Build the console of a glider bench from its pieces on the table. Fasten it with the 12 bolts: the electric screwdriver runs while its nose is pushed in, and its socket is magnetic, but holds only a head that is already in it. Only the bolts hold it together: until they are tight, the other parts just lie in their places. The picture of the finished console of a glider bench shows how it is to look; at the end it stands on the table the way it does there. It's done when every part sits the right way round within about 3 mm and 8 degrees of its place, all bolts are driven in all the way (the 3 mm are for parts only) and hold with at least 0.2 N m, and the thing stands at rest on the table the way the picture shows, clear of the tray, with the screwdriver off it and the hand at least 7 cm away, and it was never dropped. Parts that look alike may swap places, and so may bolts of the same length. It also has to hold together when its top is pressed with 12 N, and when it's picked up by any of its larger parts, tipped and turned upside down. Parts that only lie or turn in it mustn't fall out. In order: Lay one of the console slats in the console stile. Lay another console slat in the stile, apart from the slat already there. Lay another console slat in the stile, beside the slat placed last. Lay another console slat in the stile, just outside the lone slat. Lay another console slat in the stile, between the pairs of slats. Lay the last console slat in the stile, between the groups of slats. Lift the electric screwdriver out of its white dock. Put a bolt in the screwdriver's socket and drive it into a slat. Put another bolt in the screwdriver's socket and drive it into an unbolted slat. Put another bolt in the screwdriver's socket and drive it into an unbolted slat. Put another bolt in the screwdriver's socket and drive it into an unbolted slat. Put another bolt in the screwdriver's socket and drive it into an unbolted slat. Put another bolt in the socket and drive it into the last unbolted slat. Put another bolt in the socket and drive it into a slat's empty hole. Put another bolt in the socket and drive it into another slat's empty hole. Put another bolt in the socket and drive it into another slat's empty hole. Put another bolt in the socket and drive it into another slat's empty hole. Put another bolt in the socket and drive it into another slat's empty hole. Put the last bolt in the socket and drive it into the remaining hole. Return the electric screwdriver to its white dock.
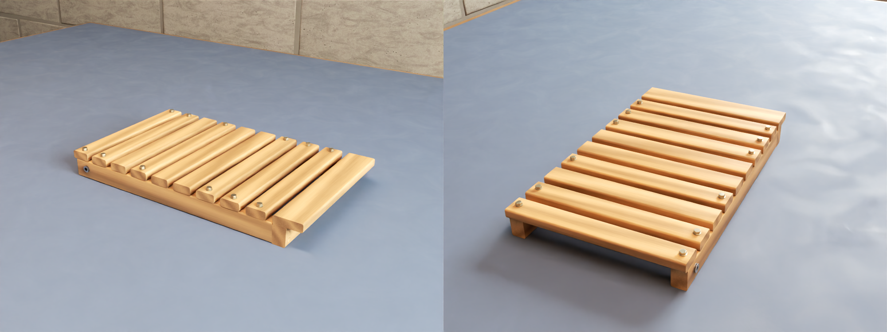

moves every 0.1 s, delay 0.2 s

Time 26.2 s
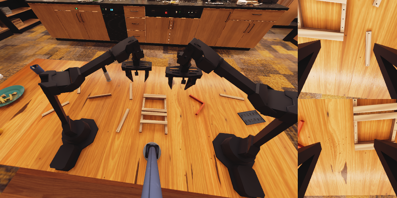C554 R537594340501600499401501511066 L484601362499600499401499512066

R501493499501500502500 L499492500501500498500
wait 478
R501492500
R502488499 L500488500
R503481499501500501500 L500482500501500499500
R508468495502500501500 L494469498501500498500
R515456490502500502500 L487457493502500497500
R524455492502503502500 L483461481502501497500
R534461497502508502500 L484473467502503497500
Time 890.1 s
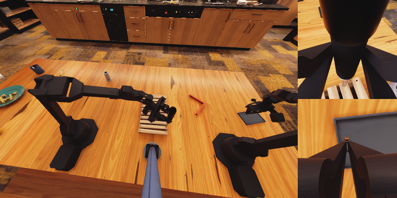C554 R668652334498600501600502508002 L530620309579544457449506414029

hold
hold
hold
hold
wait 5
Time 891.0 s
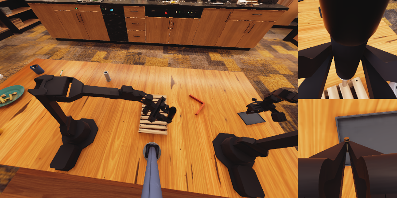C554 R668651334497600501600503509002 L530620309579544457449506414029

hold
hold
hold
hold
hold
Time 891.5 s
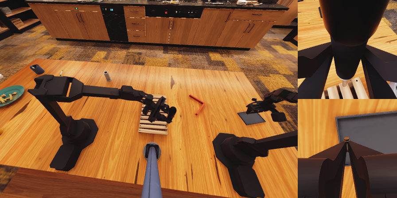C554 R668651334497600501600503509002 L530620309579544457449506414029

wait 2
R503492503
R503485504 L502486500500500497500
R503476504 L501491499500499498500
R504462504503500498500 L501494499
R503452505503499498500 L501495498499499498500
R496449515505495499500
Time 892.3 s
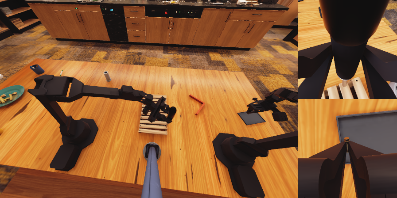C554 R668649334497600501600503509002 L530620309579544457449506414029

R486453527506490500500
R473466542507484501500 L501494499499500499500
R463479551508480501500 L500497498499500500500
R455489555508478502500 L499500498
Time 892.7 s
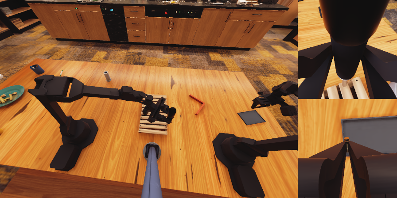C554 R666637338496600503599504515002 L530621309579544457449507414029

R449495554507478503500 L499502497499500501500
R445496553508478503500 L498505496
R443495550508478503500 L497507496500501502500
R441496547508479504500
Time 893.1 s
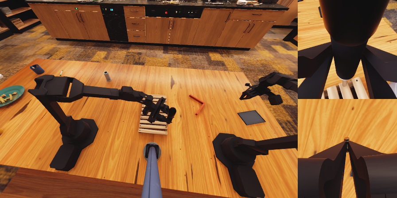C554 R651634353492599508593505538002 L530621308579544457449507414029

R439497542508479504500 L497505497
R436498537507480504500 L498504497
R433497533507480504500
R429497528507481505500 L498504497
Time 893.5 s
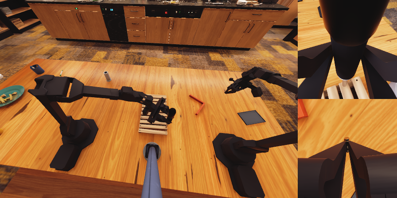C554 R633635366485598511581506559002 L530621308579544457448508415029

R428498524507481505500
R427498519507481505500
R428498514506481505500 L498504497
R428498510506481505500
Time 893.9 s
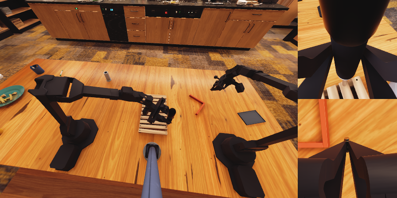C554 R611636374478597512566506575002 L530622308578544457448508415029

R428499507506482506500
R427499504505483506500
R426498501505483506500
R426497496505483506500 L499504498
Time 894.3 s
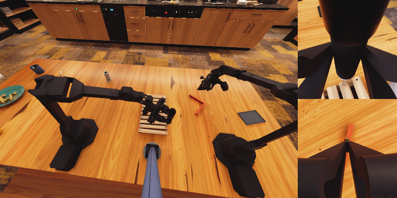C554 R588637376470595511548505587002 L530622308578544457448508415029

R426497492505483506500 L499504500
R427498487504483506500 L500504501
R428499483504484506500 L500504501499499501500
R430500479504484506500 L501504502
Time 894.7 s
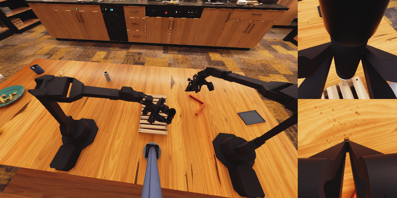C554 R566639373464593507531505595002 L530622308578544457448508415029

R431500476504484507500 L501504503
R432500473503484507500 L500505502500499501500
R433499470503485507500 L499506501
R437500469502486506500 L499507501
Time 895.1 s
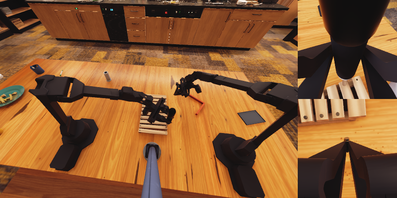C554 R544641365458591501513504599002 L530622308579544457449507414029

R444503469502487506500
R461510475 L499506500501500502500
R479518483501496503500
R492519490 L499506500
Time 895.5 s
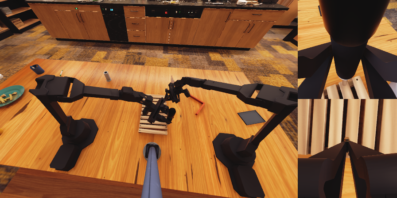C554 R526643354454589495496504600002 L530622309579544457449507414029

R499518494
R500511496 L500506501
R499506497
R499503498 L499506502
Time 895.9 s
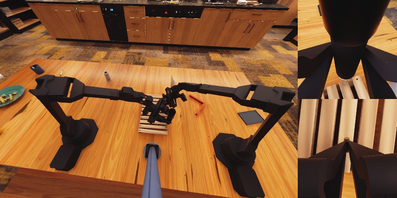C554 R523650351453588494494504600002 L530623308579545457449507414029

R498501498
R498500498 L499506502
R498499498
R498499498
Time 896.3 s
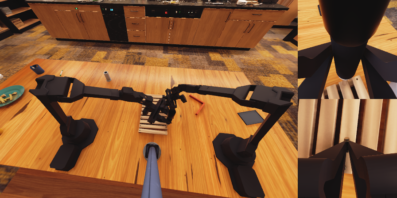C554 R523652350453588494495504600002 L530623308578545457449507414029

hold
R497498499 L499507502
R497498499
hold
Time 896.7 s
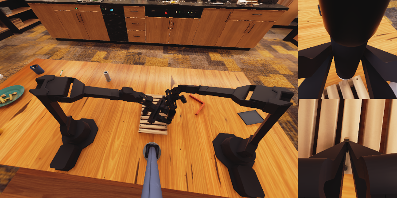C554 R523653349453588494495504600002 L530623308578545457449507414029

R498499499 L499507502
R498498500501500500500 L499507501
R498498500
R499498500 L499507501
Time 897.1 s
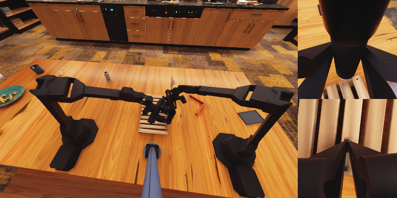C554 R523653349453588494495504600002 L530623308578545457449507414029

R500499500
R501500499500499500500
R502502498500499499500
hold
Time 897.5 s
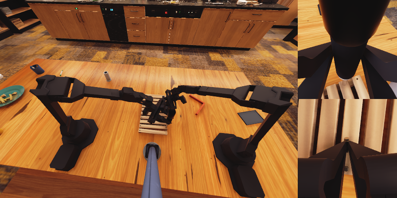C554 R523653349453588494495503600002 L530623308578545457449507414029

hold
hold
hold
hold
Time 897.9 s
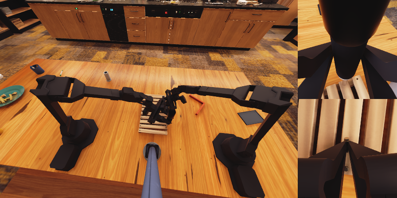C554 R523653349453588494494503600002 L530623308578545457449507414029

hold
hold
hold
hold
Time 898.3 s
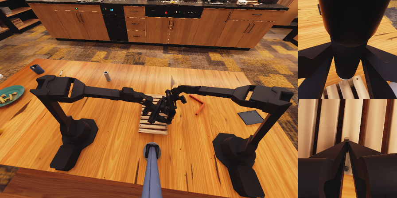C554 R523653349453588494494503600002 L530623308578545457449507414029

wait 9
L498506501
hold
L498506501500500501500
hold
hold
hold
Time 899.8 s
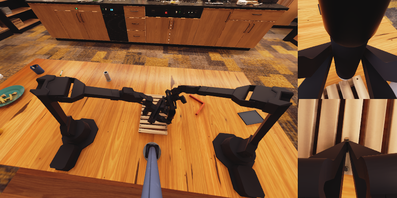C554 R523653349453588494494503600002 L530624309579545457449507414029

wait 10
L499503500
L500491500501500499500
L501478500501500497500
L502465500501500495500
L502454500501500494500
L502443501
L502432502
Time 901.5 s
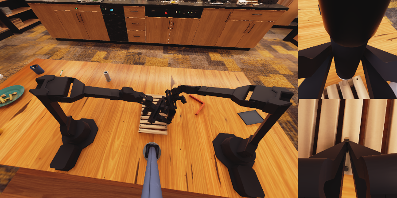C554 R523653349453588494494503600002 L530623308578545457449507414029

L502427502
R501498499500500500500 L502432504
R498481501502500502500 L505440508502499494500
R497464500502499504500 L507446513
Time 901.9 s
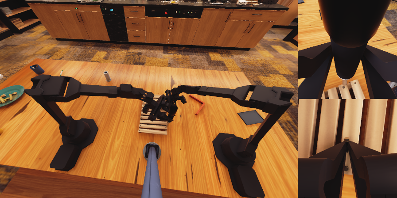C554 R523653349453588494494503600002 L531614308578545457450505414029

R502457490498496507500 L509449517501498495500
R507453479495493512500 L510452520501498495500
R513458465490489518500 L511454522501497496500
R518464454485488524500 L511457522501497496500
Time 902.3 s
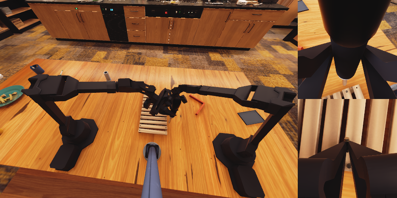C554 R524650348453588492493505600002 L533604311579545458450506413029

R516466452484489530500 L510458523501496497500
R512465456485492535500 L509457524501496496500
R509465466488498539500 L507458525502496496500
R508465478491503540500 L506460526502495496500
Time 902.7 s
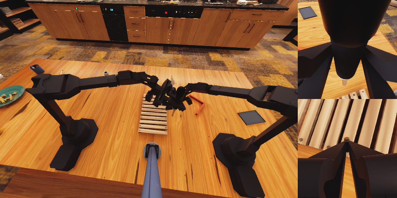C554 R529641335439574473476515596002 L536595318580544461454506412029

R509466492496510540500 L504462526502495497500
R511467504500516538500 L502464523501495497500
R514467512503520534500 L501469520502496497500
R514467517505520528500 L500475516502496497500
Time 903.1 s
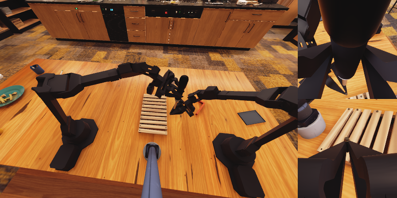C554 R532634326416540465468514594002 L538587326582545465458506409029

R509464518505515519500 L500484511501497497500
R503463517 L499490507500498498500
R499466512 L499491503
R497471509 L499489501
